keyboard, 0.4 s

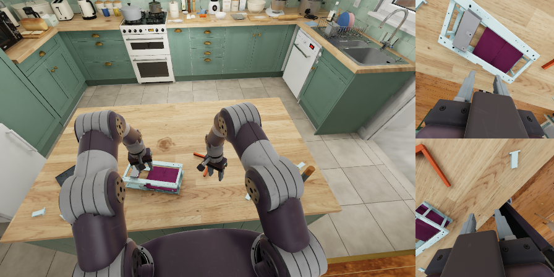R 41 768 416, 6 98 -17, 83 -14 -54, 44. L -304 764 452, 0 100 -4, 97 1 25, 44. Base. Camera 967, 0 76 64, 100 0 0

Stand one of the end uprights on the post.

R> d26 f59 w56 i2 e10 L> d10 f16 w13 i1 q1
